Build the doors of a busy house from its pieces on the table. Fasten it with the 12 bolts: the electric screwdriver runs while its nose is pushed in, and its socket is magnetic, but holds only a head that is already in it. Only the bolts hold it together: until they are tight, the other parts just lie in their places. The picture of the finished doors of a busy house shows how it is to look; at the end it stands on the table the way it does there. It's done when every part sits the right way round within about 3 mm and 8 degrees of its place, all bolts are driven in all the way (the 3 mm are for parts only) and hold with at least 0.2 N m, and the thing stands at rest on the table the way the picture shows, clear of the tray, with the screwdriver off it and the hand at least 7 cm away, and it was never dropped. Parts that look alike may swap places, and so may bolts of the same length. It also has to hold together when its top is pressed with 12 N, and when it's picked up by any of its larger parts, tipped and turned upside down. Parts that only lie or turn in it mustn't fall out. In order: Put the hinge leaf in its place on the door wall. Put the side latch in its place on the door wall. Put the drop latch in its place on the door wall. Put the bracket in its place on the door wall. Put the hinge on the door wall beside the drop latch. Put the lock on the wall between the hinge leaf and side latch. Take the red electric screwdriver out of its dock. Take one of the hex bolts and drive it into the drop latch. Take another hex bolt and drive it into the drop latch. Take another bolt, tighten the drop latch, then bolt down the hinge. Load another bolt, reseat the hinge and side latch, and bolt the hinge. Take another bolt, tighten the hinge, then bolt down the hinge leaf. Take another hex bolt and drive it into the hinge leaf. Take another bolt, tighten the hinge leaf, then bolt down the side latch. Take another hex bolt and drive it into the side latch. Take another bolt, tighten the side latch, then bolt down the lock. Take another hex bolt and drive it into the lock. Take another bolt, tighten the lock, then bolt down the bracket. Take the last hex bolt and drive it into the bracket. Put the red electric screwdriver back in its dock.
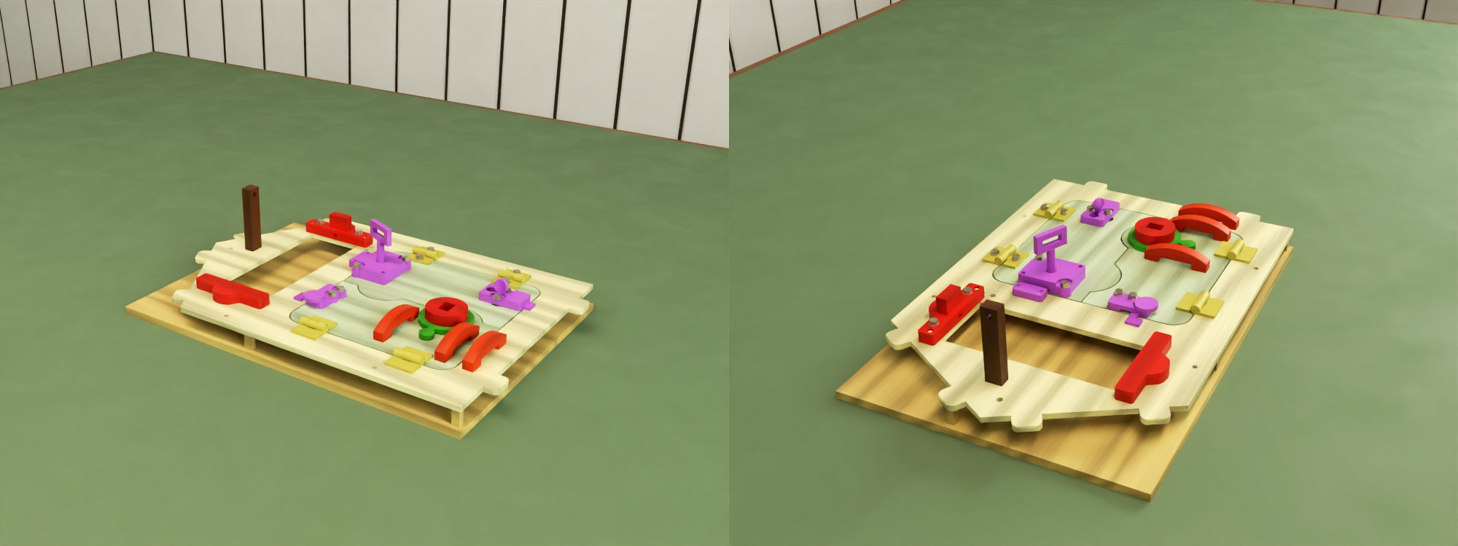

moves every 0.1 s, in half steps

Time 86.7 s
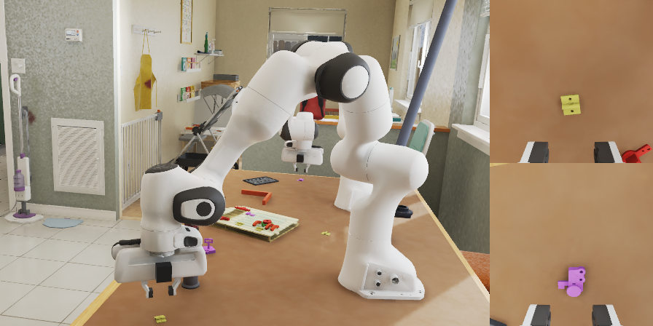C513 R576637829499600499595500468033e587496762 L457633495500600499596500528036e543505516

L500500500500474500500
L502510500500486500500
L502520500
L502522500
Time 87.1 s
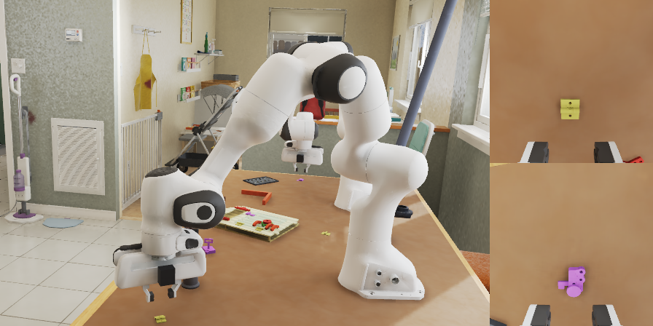C513 R576637829499600499595500468033e587496762 L458636495500600499592500540036e542506516

L500514498
hold
L500504500
hold
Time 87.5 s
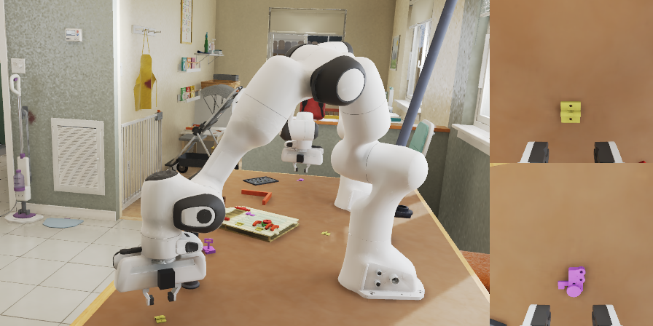C513 R576637829499600498595500468033e587496762 L458637495500600499592501540036e541507515

hold
hold
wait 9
L498508502
L498520502
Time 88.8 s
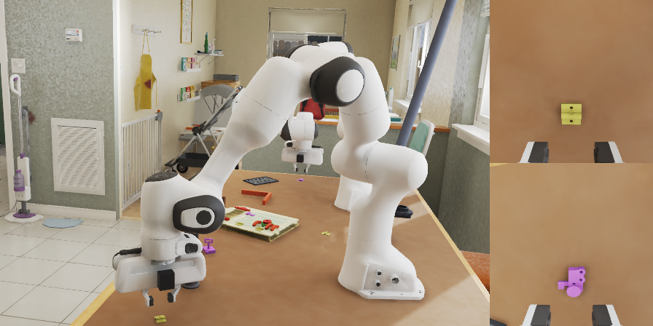C513 R576637829499600498595500468033e587496762 L457638495500600499592500540036e540508515

L498530502500500500494
L498528500
L500524500
L500520500500500500504
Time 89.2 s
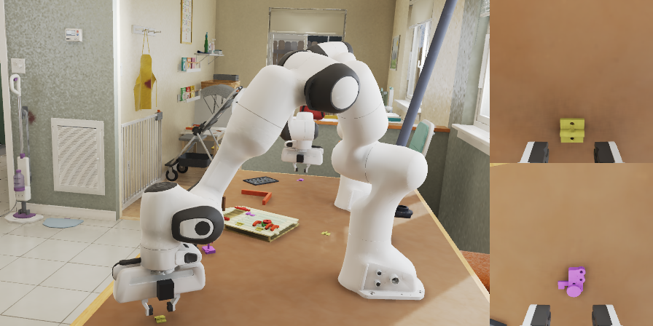C513 R576637829499600498595500468033e587496762 L457644495500600499592501540036e538511514

L500518500
L500512500
L500506498
L500504500
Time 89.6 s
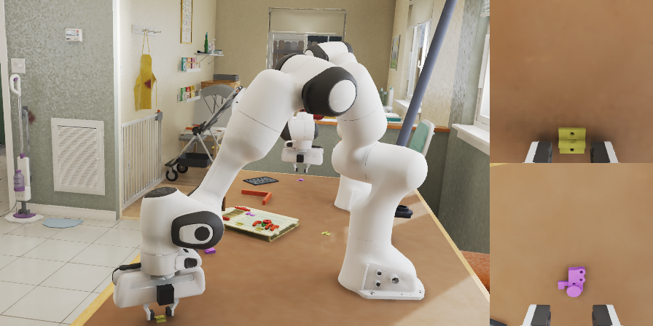C513 R576637829499600498595500468033e587496762 L457646495500600499592500540030e536513513

L500504500
hold
L500502498
L500502500
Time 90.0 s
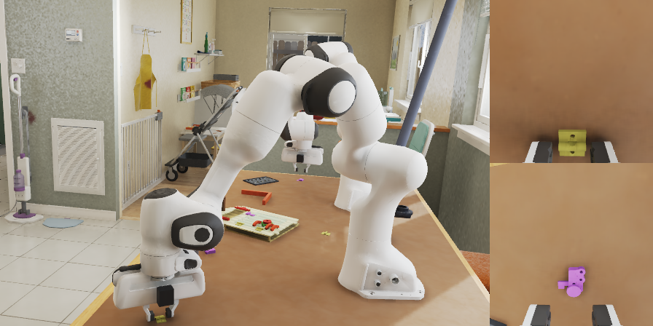C513 R576637829499600498595500468033e587496762 L457647495500600499592500540030e536513513

L500502500500500500470
hold
hold
hold
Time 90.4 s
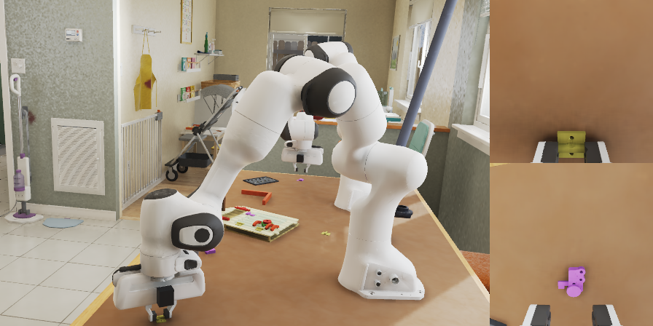C513 R576637829499600498595500468033e587496762 L457647495500600499592500540020e536513513

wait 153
L500486492
L500468484
L498446476
L496434472
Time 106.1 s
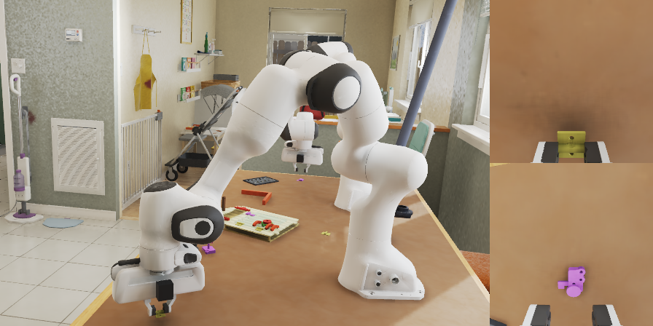C513 R576637829499600498595500468033e587496762 L457641492500600499592501540020e539510513

L494418478e538464508
L498406490
L498398500
L500396506
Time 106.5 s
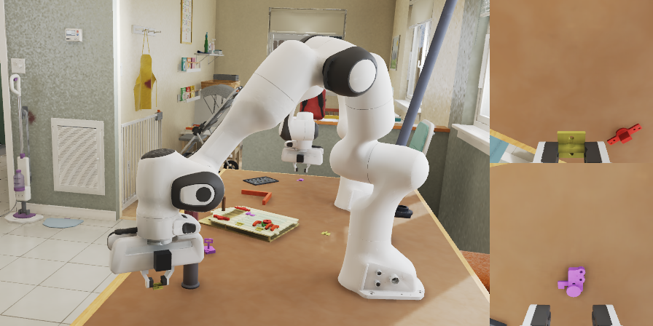C513 R576637829499600498595500468033e587496762 L456621489500600498592501540020e548501518

L504398516
L504396524
L506402538
L512406548
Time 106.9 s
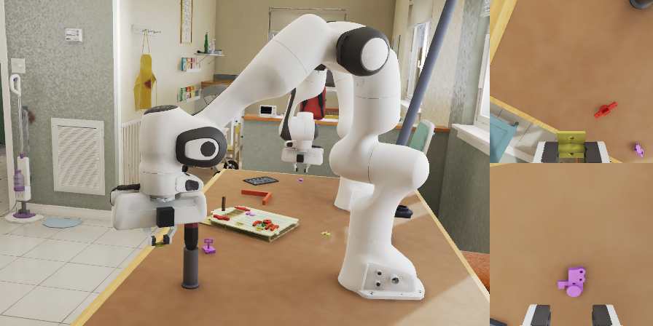C513 R576637829499600498595500468033e587496762 L457602493500600498592501540020e557492529

L514414558
L516420564
L520428568
L526434570
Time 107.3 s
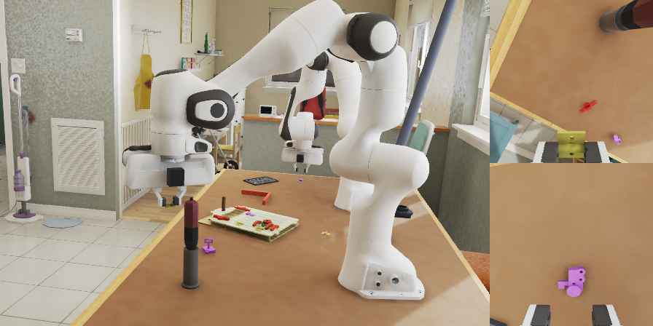C513 R576637829499600499595500468033e587496762 L460583506500600498592501540020e566485544

L526446580
L526462590
L526480596
L526494598e538500558
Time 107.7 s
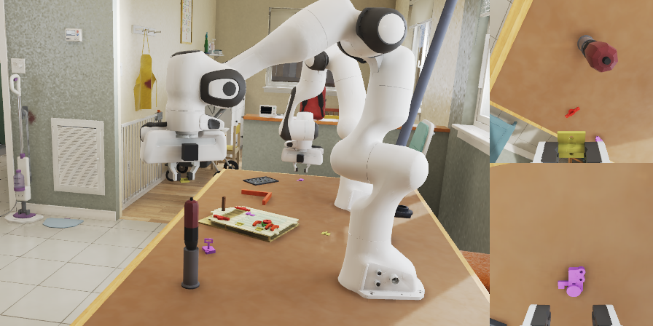C513 R576637829499600499595500468033e587496762 L467573526500600498592501540020e576483557

L527502600
L527508600
L525510600
L523512600
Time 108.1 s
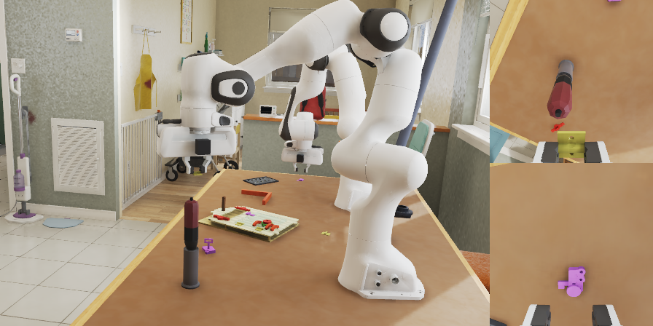C513 R576637829499600499595500468033e587496762 L472574548500600498592501540020e584484567

L517518600502508500500
L510526598500516500500e506502514
L508534598500520498500
L508538598502520500500
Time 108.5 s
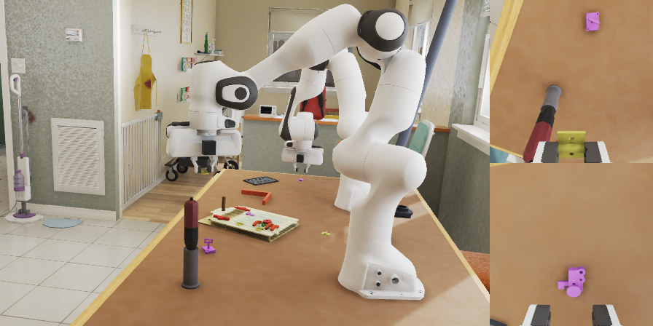C513 R576637829499600498595500468033e587496762 L475579570500600498595500531020e586484570

L506540596502520500500
L506540594502522500500
L508542592502522500500
L512544592502522500500
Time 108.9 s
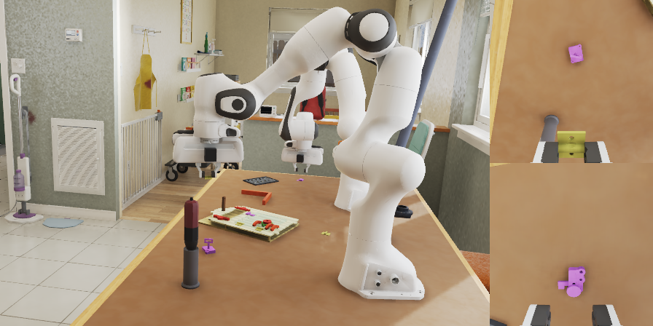C513 R576637829499600499595500468033e587496762 L477588590500600499599500516020e581484567

L522544588502522500500
L534544584502522502500
L542544582500522502500
L548544582500520500500
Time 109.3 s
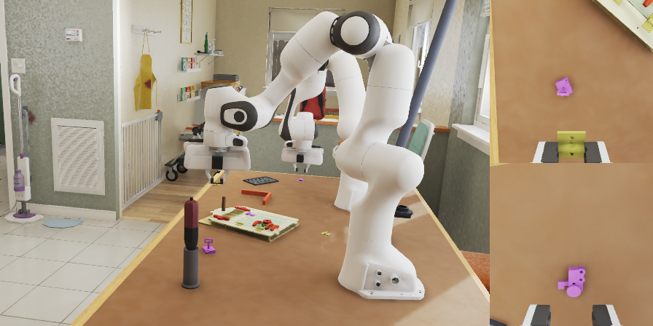C513 R576637829499600499595500468033e587496762 L483598609500600499600500500020e574484565

L548544578502520500500
L548544576502522500500e440510472
L548544578502522500500
L548540580502520500500
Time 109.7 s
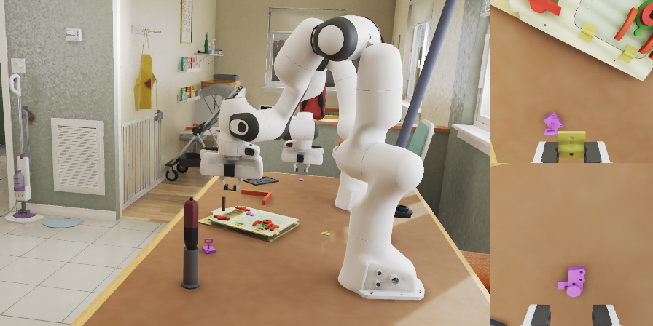C513 R576637829499600499595500468033e587496762 L494607626499600499599501484020e562487559

L550542580502522498500
L550542580502522498500
L546540582500520500500
L546540586500520500500
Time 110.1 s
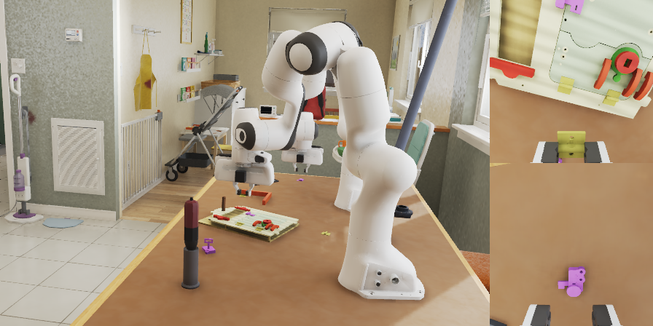C513 R576637829499600499595500468033e587496762 L504616643500600499595500469020e547493561

L544540588502522500500
L544538588502522502500
L544534584502520502500
L542530576502520500500
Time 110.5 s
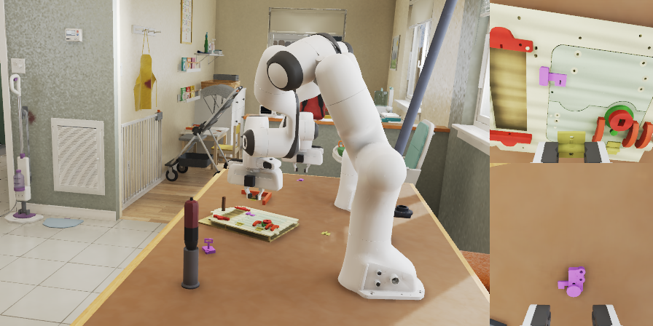C513 R576637829499600499595500468033e587496762 L514625662500600499589500454020e537503572

L534528564502518500500
L526530552500514502500
L520532536500508502500
L512532522
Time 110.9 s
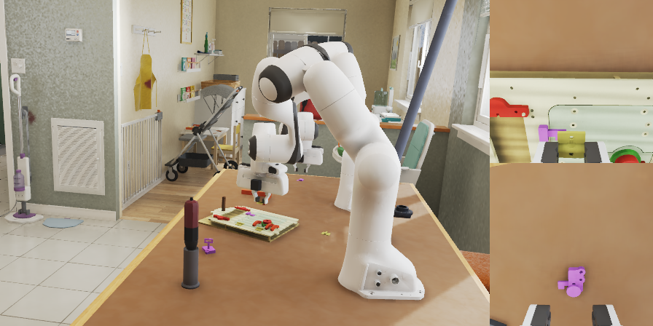C513 R576637829499600499595500468033e587496762 L521632674500600499583500445020e533510581

L504528510502500500500
L498524502
L500520498
L500514498
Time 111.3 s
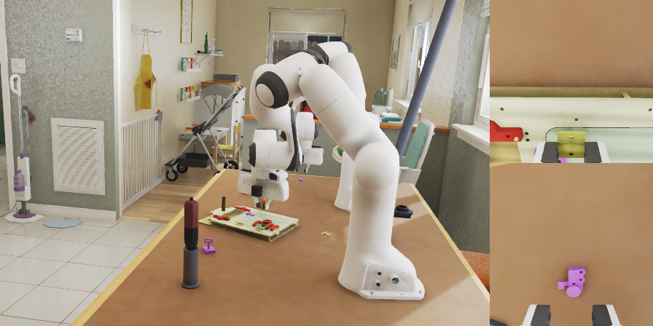C513 R576637829499600499595500468033e587496762 L521637675500600500583500445020e531514584

L500506500
hold
hold
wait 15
L500502500
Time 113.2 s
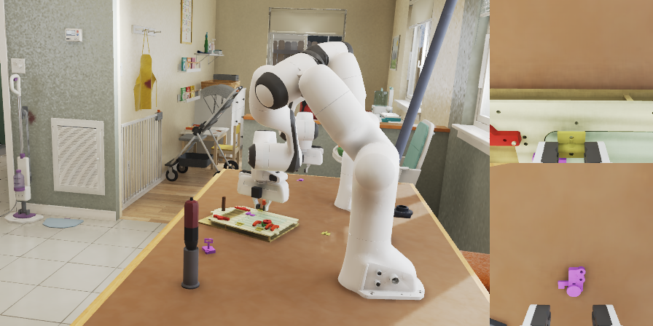C513 R576637829499600498595500468033e587496762 L521638675500600500583500445020e531514584

L502506498
L504512498498500502500
L504510498
L504508500
